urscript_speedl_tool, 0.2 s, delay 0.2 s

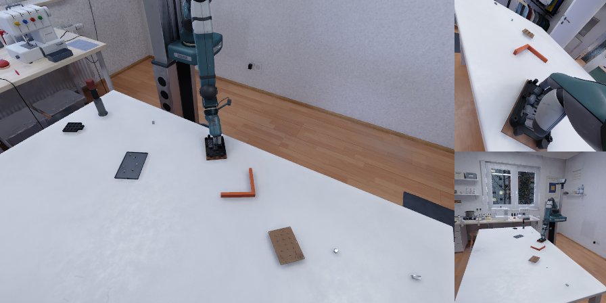R -22 765 809, 14 99 1, 5 0 -100, 1, tips 17 34 106, 19 56 107, 7 43 68. Base. Camera 780, 1 71 70, 100 -2 0

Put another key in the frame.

speedl(in_tool([0.002, 0.000, -0.015, 0.00, 0.00, 0.00]), a=5)
rq_move(255)
set_thumb([0.000, 0.000, 0.000])
set_index([0.000, 0.000, 0.000])
set_middle([0.000, 0.000, 0.000])
set_base([0.000, 0.000, 0.00])
